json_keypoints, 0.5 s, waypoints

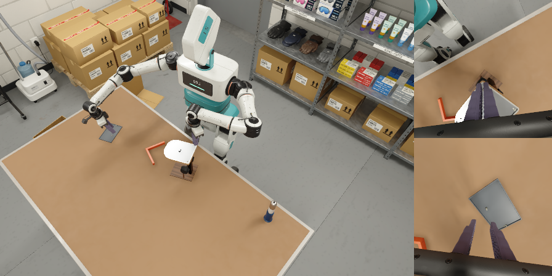R 477 -462 72, -26 13 -96, -50 -87 1, 36. L 368 134 239, 0 0 -100, 49 87 0, 5. Base. Camera 1201 757 1615, -51 -34 -79, -55 84 0
{"right": {"points": [507.6, -477.8, 186.5, 490.8, -437.7, 71.2, 463.1, -485.9, 71.9]}, "left": {"points": [368.3, 133.5, 358.7, 373.7, 144.5, 238.8, 361.7, 123.2, 238.7]}, "base": [0.0, 0.0, 0.000]}

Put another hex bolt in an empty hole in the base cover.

{"right": {"points": [508.4, -484.6, 158.5, 487.6, -446.1, 43.4, 467.5, -497.9, 43.1]}, "left": {"points": [368.3, 133.3, 358.9, 372.6, 142.3, 238.9, 362.8, 124.9, 238.9]}}
